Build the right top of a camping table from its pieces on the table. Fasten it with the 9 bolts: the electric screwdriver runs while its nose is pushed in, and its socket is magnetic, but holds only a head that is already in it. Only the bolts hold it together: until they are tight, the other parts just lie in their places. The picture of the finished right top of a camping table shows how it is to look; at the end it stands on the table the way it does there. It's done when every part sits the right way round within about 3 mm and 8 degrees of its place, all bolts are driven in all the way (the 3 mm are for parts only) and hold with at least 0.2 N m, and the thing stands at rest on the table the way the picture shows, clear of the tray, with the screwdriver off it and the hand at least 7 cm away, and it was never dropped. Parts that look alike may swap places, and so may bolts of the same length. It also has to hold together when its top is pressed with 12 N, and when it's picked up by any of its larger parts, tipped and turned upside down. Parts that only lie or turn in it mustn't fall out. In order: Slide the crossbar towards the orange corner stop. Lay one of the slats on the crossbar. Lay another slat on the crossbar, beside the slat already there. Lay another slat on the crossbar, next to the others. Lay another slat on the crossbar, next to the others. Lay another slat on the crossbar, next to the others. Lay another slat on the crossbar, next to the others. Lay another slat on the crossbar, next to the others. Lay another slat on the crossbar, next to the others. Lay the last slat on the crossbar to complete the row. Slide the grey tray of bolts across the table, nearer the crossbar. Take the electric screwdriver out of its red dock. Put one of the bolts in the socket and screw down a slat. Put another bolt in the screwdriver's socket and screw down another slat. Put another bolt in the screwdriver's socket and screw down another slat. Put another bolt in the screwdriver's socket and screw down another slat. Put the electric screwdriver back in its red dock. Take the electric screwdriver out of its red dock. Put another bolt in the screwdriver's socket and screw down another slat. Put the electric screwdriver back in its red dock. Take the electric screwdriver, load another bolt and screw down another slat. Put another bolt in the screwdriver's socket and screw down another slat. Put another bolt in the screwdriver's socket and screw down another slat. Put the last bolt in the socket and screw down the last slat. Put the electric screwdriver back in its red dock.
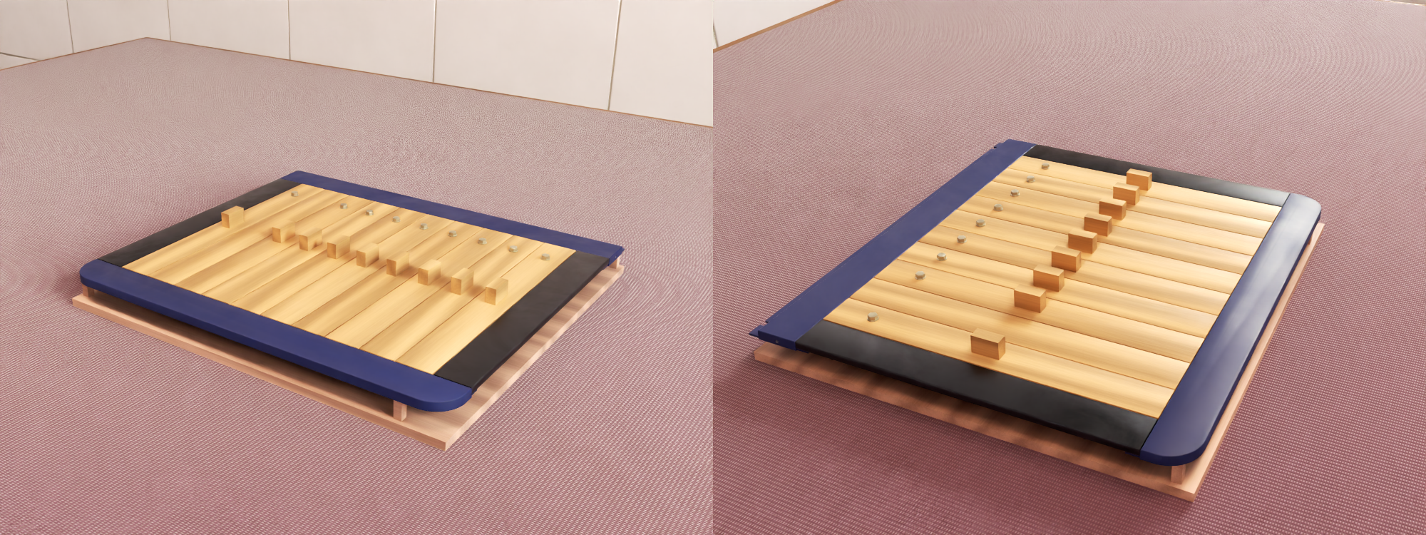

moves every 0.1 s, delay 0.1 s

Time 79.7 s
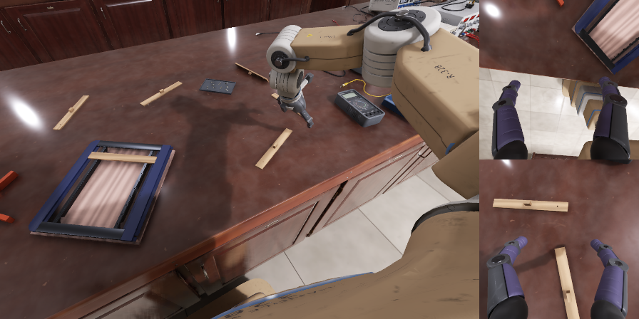C550 R547621397534585540557516419100t500441646i500558647e561540338 L371574275500600500579500561126t500575646i500426647e379501222 E472550

R489506483496529519500t500505500i500488500e497502500
R488506481496532520500t500507500i500488496e496500500 Le500498504
R487507481495533518500t500508500i500488491
R486506482494532517500t500508500i500487485e492501500
R486509482493531515500t500508496i500489488e491501500 Le500502504
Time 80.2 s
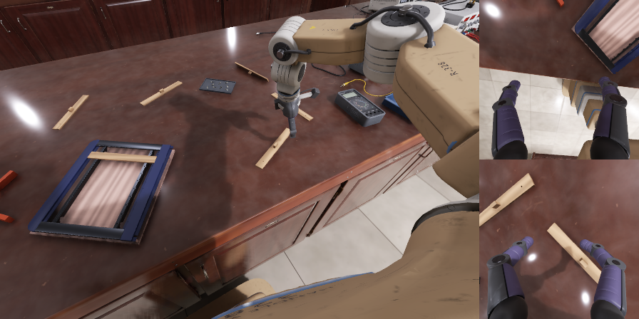C550 R539625389519596520500520402069t500452646i500538640e561541338 L371574275500600500579500561126t500575646i500426647e379501222 E472550

R485506484493530513500t500508493i500490493
R488506484492527511500t500508490i500492498e494504500
R489503486493524510500t500512487
R492503489495518507500t500510491
R495502492496512504500t500508495
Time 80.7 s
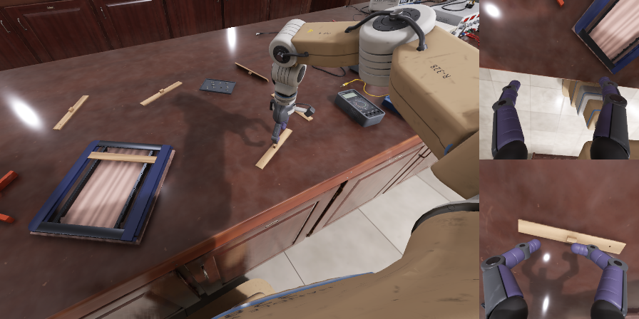C550 R532629381504600502450504413040t500468633i500524631e560541338 L371573275500600500579500561126t500575646i500426647e379501221 E472550

R498501495497507502500t500505499
Rt500505500
R501498498500500501500t500495502i500497499
R501498498t500502500i500499500
hold
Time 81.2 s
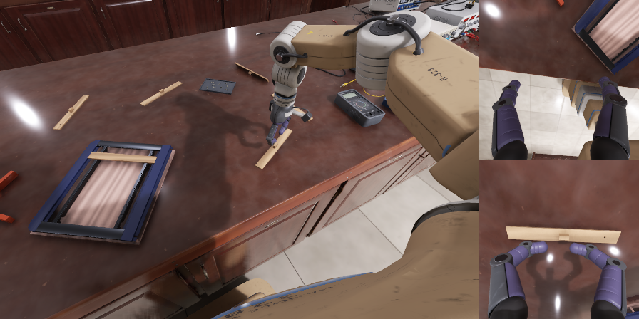C550 R531629380501600498443499418033t500474631i500523631e560542338 L371574275500600500579500561126t500575646i500426647e379501222 E472550

Ri500501500
hold
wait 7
R500500498
R500503496
R499507494500501500500
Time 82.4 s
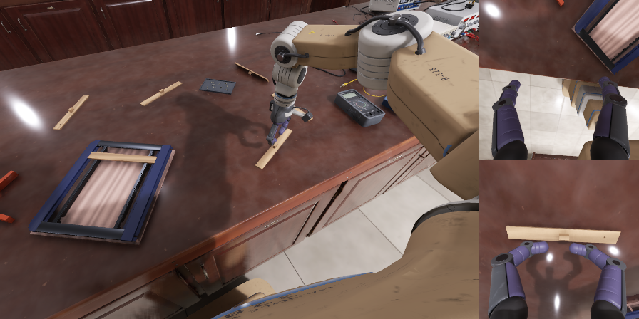C550 R531630380501600499443499418030t500476630i500523631e560542338 L371574275500600500579500561126t500575646i500426647e379501222 E472550

R499511493
R499513493501501500500
R499512495501501500500
R500510497
R501507498
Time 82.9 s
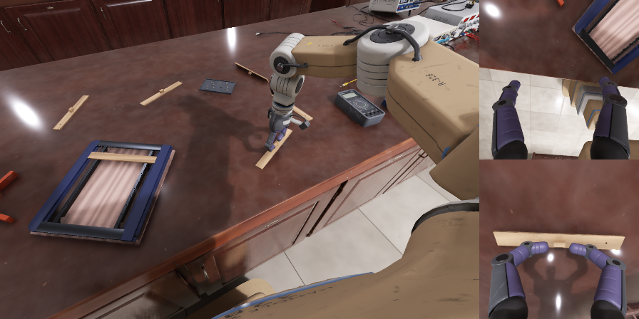C550 R530636378501600499442500419030t500476630i500523631e560546338 L371574275500600500579500561126t500575646i500426647e379501222 E472550

R501504499
hold
R500499498
Rt500501500i500498501
Rt500508500i500492500
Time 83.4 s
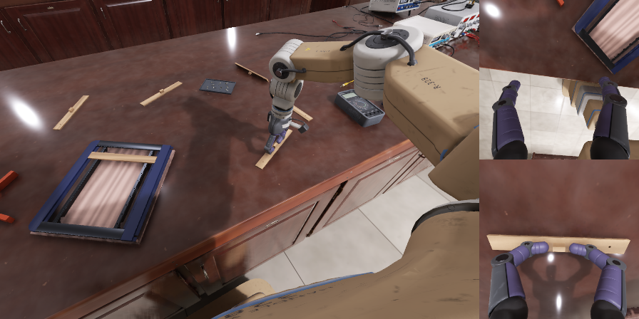C550 R530638378501600499442500419029t500477630i500522630e560547338 L371574275500600500579500561126t500575646i500426647e379501222 E472550

Rt500507497i500488495
Rt500513493i500479488
Rt500515490i500476484
Rt500514492i500480488
Rt500515492i500479487
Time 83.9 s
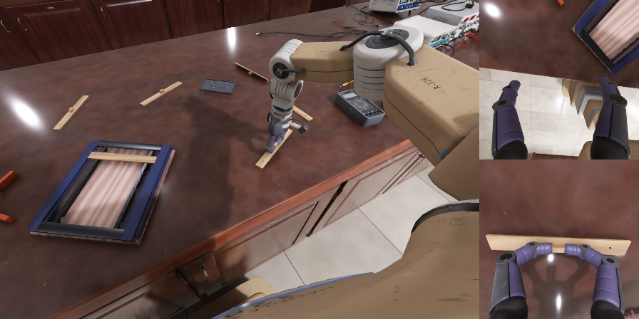C550 R530638378501600499442500419013t500484628i500514628e560547338 L371574275500600500579500561126t500575646i500426647e379501222 E472550

Ri500478487
Rt500513493i500479488
Rt500511493i500481489
Rt500510494i500484491
Rt500509495i500485492
Rt500508495i500487493
Rt500507496i500488494
Ri500489494
Rt500506497i500489495
hold
hold
Ri500490495
hold
hold
hold
hold
Ri500491495
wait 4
Ri500490495
hold
R501498499
R501496499
R501492498
R501486498
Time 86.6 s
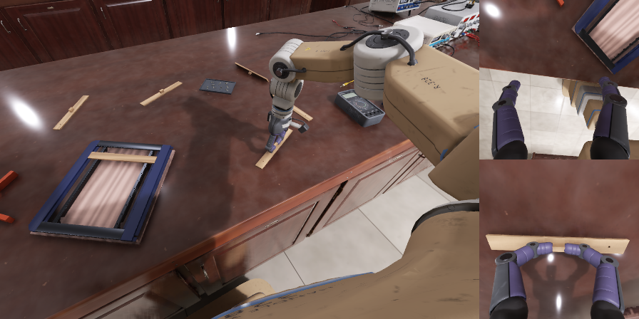C550 R530637378501600499442500419013t500484629i500514629e561546338 L371574275500600500579500561126t500575646i500426647e379501222 E472550

R501478499
R501469499e500480500
R500465498
R500467498e498475499
R501473498 Le501500504
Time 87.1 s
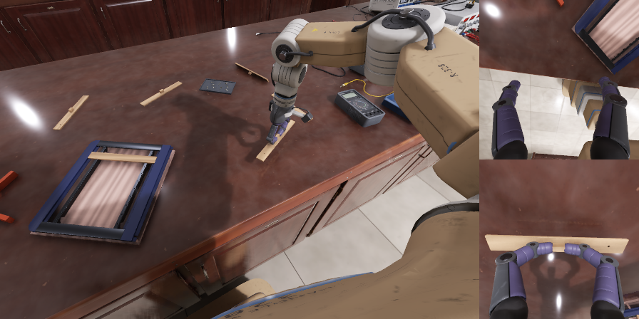C550 R530624378501600500442500419013t500484629i500514629e563536338 L371573275500600500579500561126t500575646i500426647e379501222 E472550

R501480498
R500486499
hold
R500497499t500507497i500489495
hold
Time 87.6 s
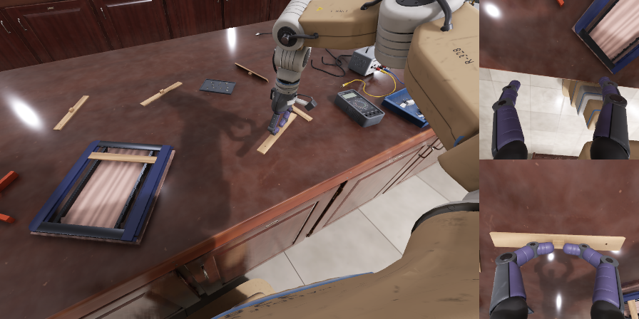C550 R530618378501600499442500419012t500484629i500513629e563532338 L371574275500600500579500561126t500575646i500426647e379501222 E472550

Ri500490495
R501499498t500506497i500491495
Rt500505497i500492496 B500501501
Ri500493496 B501507510
Rt500504498i500493497 B502518527
Ri500494497 B503530544
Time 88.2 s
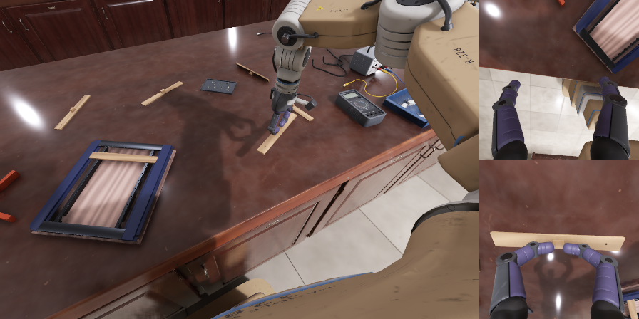C550 R530618378500600499442500419012t500484630i500513630e562532337 L371573274500600500579500561126t500575646i500426647e378501221 E472550

B503538556
B504542562
B504540559
B503534551
Ri500495497 B502522533
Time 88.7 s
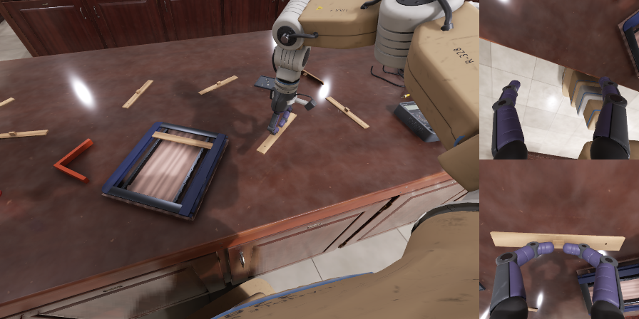C550 R530617378501600499442500419012t500484630i500513630e564532338 L371574275500600500579500561126t500575646i500426647e380501221 E472550

B502511517
B503510515
Rt500503498 B507518529
B511528545
B513535556
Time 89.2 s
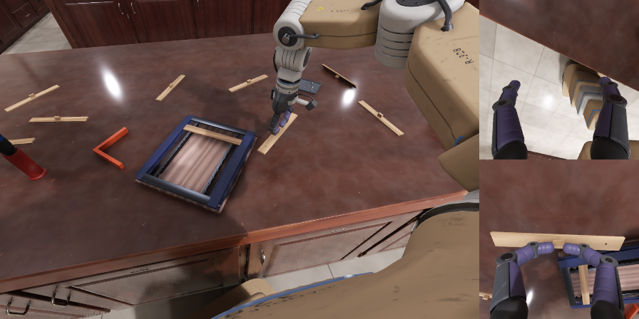C550 R529618378500600499442499419012t500485630i500513630e561532337 L371573275499600500579501561126t500575646i500426647e377501221 E472550

Rt500504498 B514539561
Ri500494497 B514537560
B512529548
B508520533
hold
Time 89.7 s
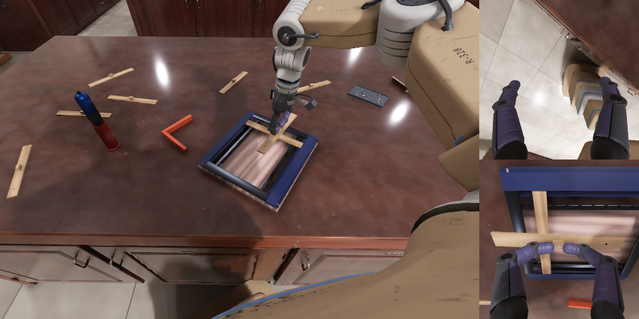C550 R531617378501600499442500419012t500484630i500513630e563532338 L372574274501600500579500561126t500575646i500426647e380501220 E472550

hold
R503499499500500501500
R500499499
hold
hold
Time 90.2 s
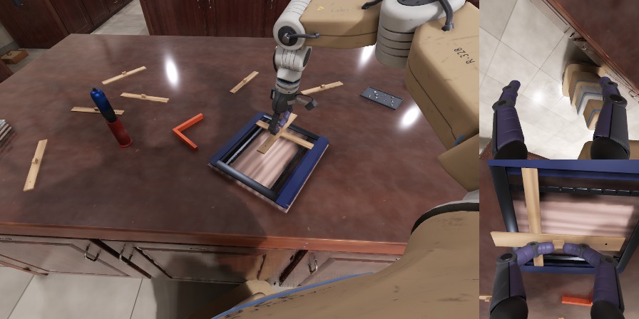C550 R530618378500600499442500419012t500484630i500513630e563532338 L371574275500600500579500561126t500575646i500426647e379501222 E472550

hold
hold
hold
hold
hold
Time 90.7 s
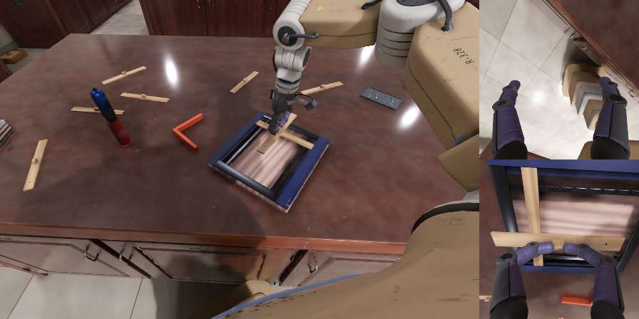C550 R530618378501600499442500419012t500484630i500513630e563532338 L371574275500600500579500561126t500575646i500426647e379501222 E472550

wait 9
R501499499500498500500
R501499499500495500500
R502499499500490500500
R502498500500484500500
R503498501499478501500
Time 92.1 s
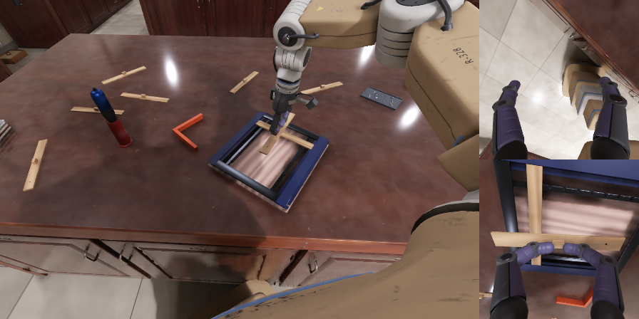C550 R531618378501600499450499413012t500484630i500513630e563532338 L371574275500600500579500561126t500575646i500426647e379501222 E472550

R504499501499472501500
R505499501500469500500
R505498501500466500500
R505498501499465501500
R505499502499466501500
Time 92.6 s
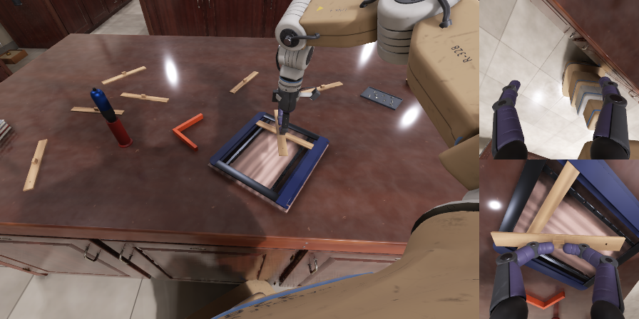C550 R532618379501600498502498400012t500484630i500513630e562530337 L371574275500600500579500561126t500575646i500426647e379501222 E472550

R505499502500467501500
R504498502500466501500e494502500
R505499501500466501500
R505501501499469501500e493507501
R504505501499473501500
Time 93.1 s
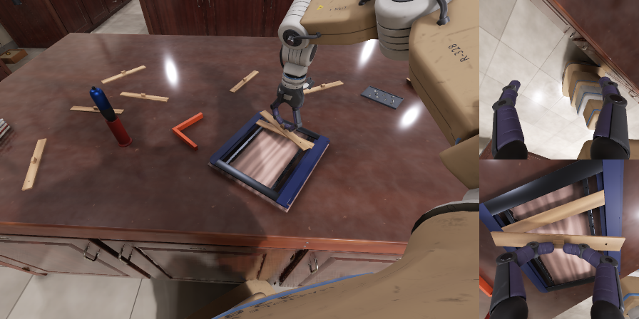C550 R535617381501600497563497423012t500484630i500513630e561529337 L371573274500600500579500561126t500575646i500426647e380500221 E472550

R503510500500477501500e492513502
R502513500500484501500
R502516499500491501500
R502517498500496500500
R501512498
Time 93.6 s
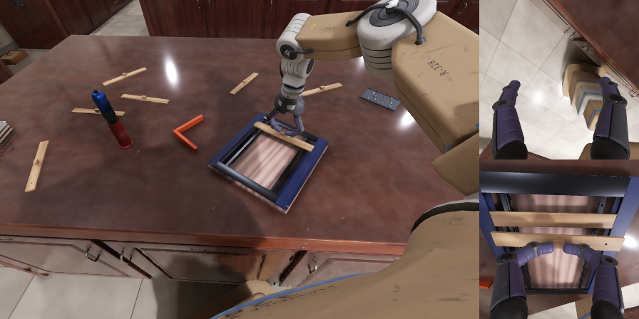C550 R536626382500600496581497441012t500485630i500513630e559536338 L371576275500600500579500561126t500575646i500426647e379502222 E472550

R500507498
R500504498
hold
hold
hold
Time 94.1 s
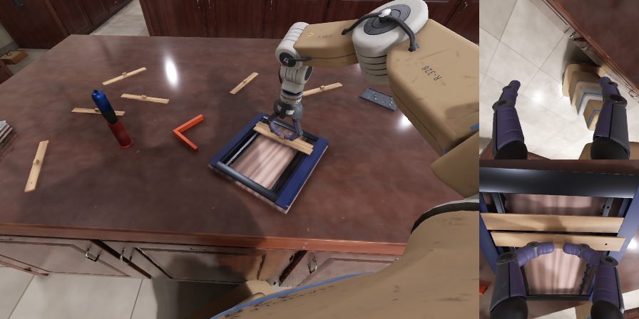C550 R536630382500600496581497441012t500485630i500513630e558539338 L371575275500600500579500561126t500575646i500426647e379502222 E472550

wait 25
Ri500493497
hold
hold
Ri500494497
hold
Ri500495497
R501499499500499500500
R500500499
R499501500t500503499
R499501500501500500500e492509500
R499501500
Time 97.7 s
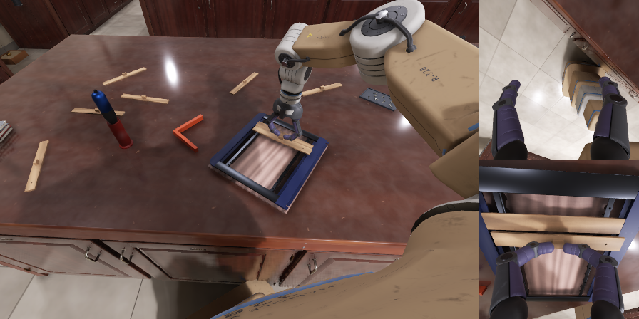C550 R535630382500600496581497442012t500484630i500513630e557539338 L371575275500600500579500561126t500575646i500426647e379502222 E472550

R499501500
hold
R499499499
R500500498501500501500
hold
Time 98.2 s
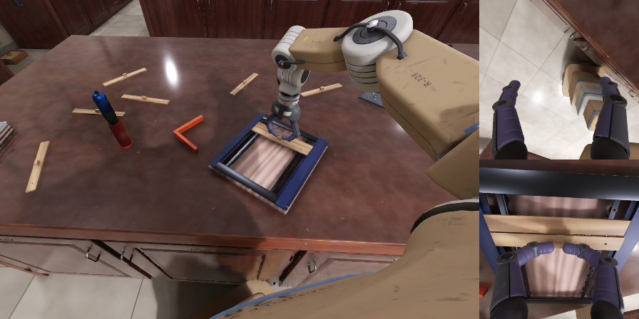C550 R534632383500600497582498442012t500485630i500513630e556543338 L371576275500600500579500561126t500575646i500426647e378502222 E472550

R501500498502500502500
R501500499
R502499499
Rt500503498
R501500498
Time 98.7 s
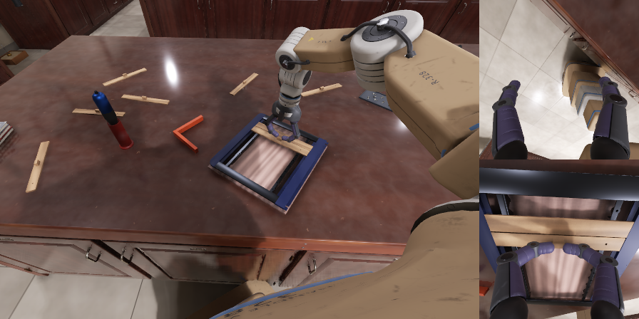C550 R534633383498600499582501442012t500485630i500513630e559542339 L371576275500600500579500561126t500575646i500426647e378502222 E472550

R501500498
Rt500504498i500494497
Ri500493497
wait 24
Rt500505498
hold
Ri500494497
Rt500502499i500497499
R501499498t500499500i500499500
Rt500497500i500502500
Rt500495500i500505500
Rt500493500i500509500
Ri500508501
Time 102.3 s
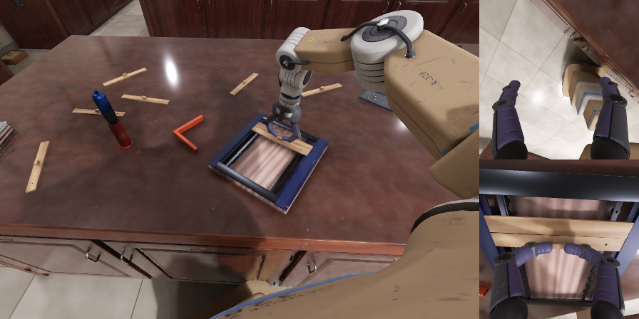C550 R535633383498600499582500442022t500480630i500518630e559542338 L371576275500600500579500561126t500575646i500426647e378502222 E472550

hold
hold
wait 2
R501497498
R501495498
R501488498
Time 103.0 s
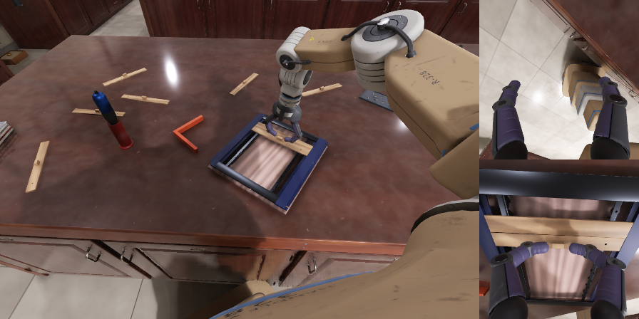C550 R535633383498600499582500442030t500477630i500523631e559542338 L371576275500600500579500561126t500575646i500426647e378502222 E472550

R501480498
R500477498
R500479498
R500486498
R501493497
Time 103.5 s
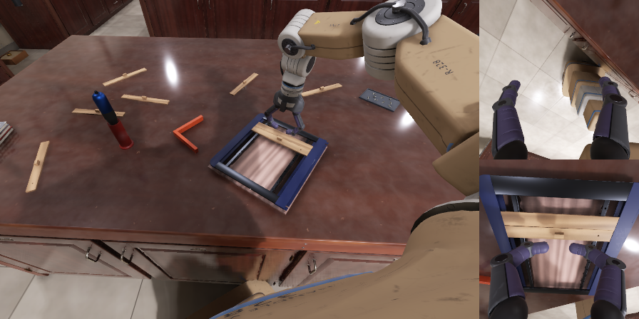C550 R535623383498600499582501442030t500477630i500523631e560536338 L371576275500600500579500561126t500575646i500426647e378502222 E472550

hold
hold
hold
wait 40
R498497495
R495494490
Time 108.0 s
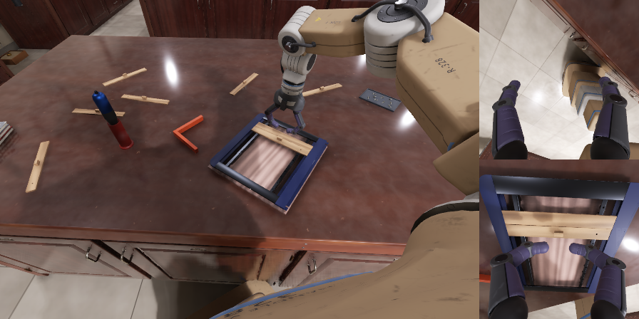C550 R535623383498600499582500442030t500477630i500523631e560536338 L371576275500600500579500561126t500575646i500426647e378502222 E472550

R491489482
R487484474
R481479466e509484497
R477477461
R475475457e499478496
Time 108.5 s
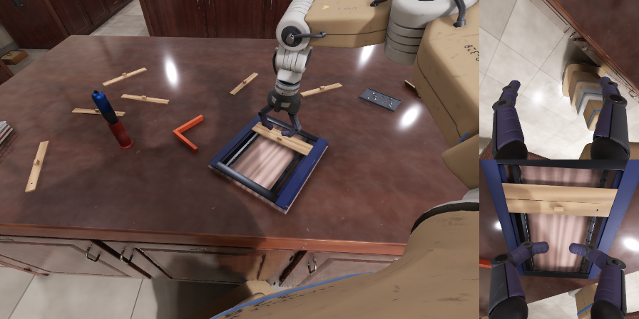C550 R526614369498600499582501442030t500477630i500523631e567528337 L371575275500600500579500561126t500575646i500426647e379502222 E472550

R474473457e494475495
R476477462
R480481467e488482495
R486485476
R491489483
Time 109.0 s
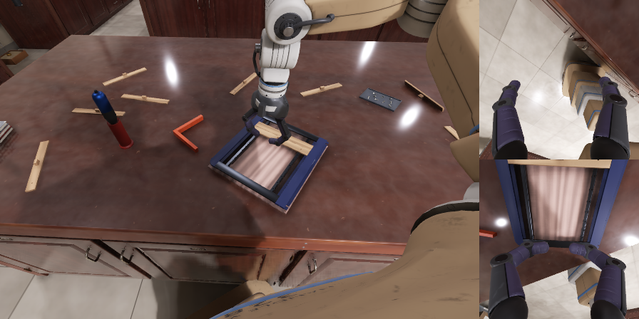C550 R515604352499600500582501442030t500477630i500523631e565518334 L371576275500600500579500561126t500575646i500426647e379502222 E472550

R495494490
hold
hold
hold
hold
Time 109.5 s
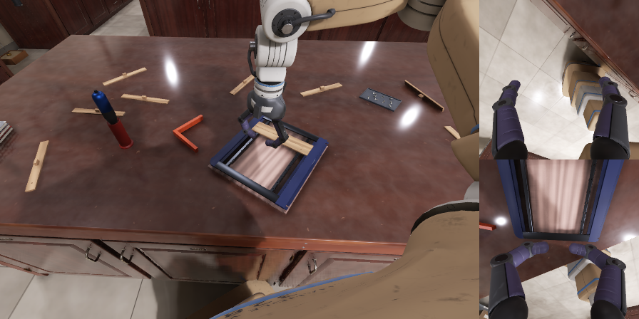C550 R513602350498600499582501442030t500477630i500523631e564517334 L371576275500600500579500561126t500575646i500426647e379502222 E472550

hold
B501501500
B504506502
B510516505
B517527507
B523537510
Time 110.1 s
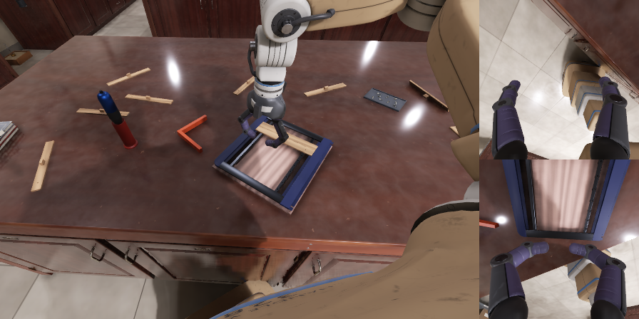C550 R512603350498600499582501442030t500477630i500523631e562517334 L370575275500600500579500561126t500575646i500426647e377502222 E472550

B528545513
B532551514
B534555515
B535557516
B534554515
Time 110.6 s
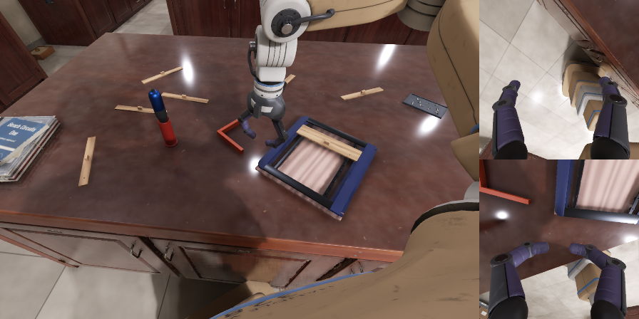C550 R513603350498600499582500442030t500477630i500523631e564517334 L371576275500600500579500561126t500575646i500426647e379502222 E472550

B532551514
B528545512
B523537510
B516526508
B510515505
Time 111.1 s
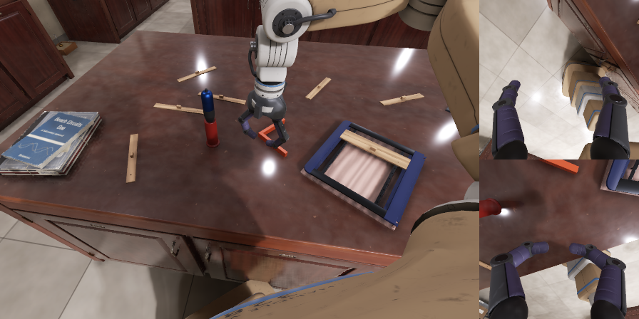C550 R514602349499600499582500442030t500477630i500523631e566517334 L372576275501600500579500561126t500575646i500426647e380502222 E472550

B505508502
B507509502
B514517505
B522528508
B528536510
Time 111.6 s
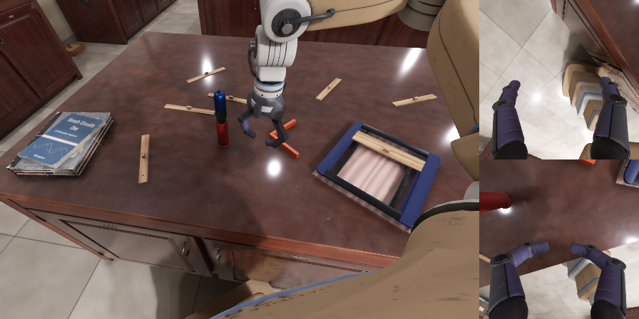C550 R512603350498600499582501442030t500477630i500523631e562517334 L370575275500600500579500561126t500575646i500426647e377502222 E472550

B534544513
B538549515
B540552515
B540551515
B540551515
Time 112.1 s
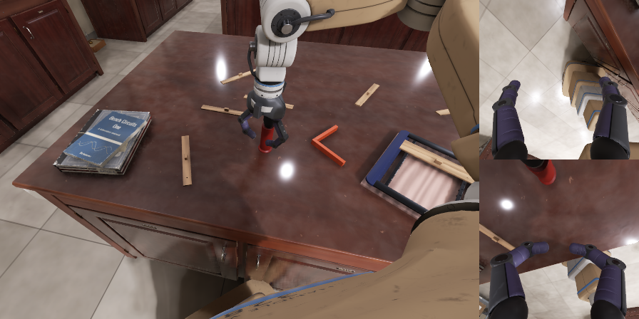C550 R513602350498600499582501442030t500477630i500523631e568517333 L371576275500600500579500561126t500575646i500426647e382502222 E472550

B536546513
B531540511
B524531509
B517521507
B509511504
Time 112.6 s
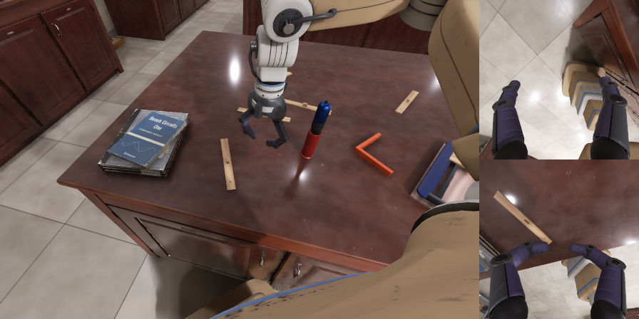C550 R514602349499600499582500442030t500477630i500523631e566517334 L372576275500600500579500561126t500575646i500426647e380502221 E472550

hold
hold
hold
hold
hold
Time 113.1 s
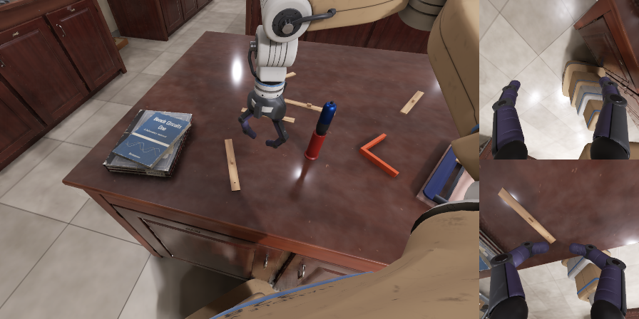C550 R513602350498600499582501442030t500477630i500523631e564517334 L371576275500600500579500561126t500575646i500426647e378502222 E472550

hold
hold
hold
hold
hold
hold
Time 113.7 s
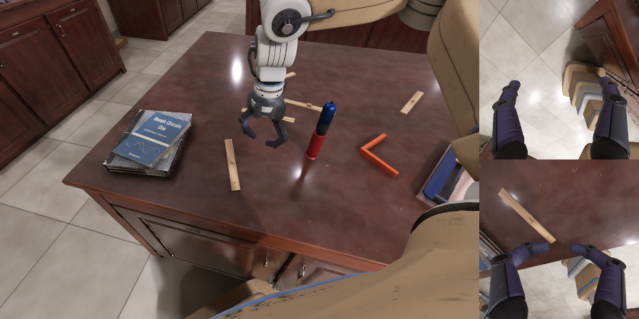C550 R513602350498600499582501442030t500477630i500523631e564517334 L371576275500600500579500561126t500575646i500426647e379502222 E472550

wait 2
R500499500
R500501504502499500500
R499503509504499500500
R498505516506498500500
R497508524509497500500
R497512533512496500500
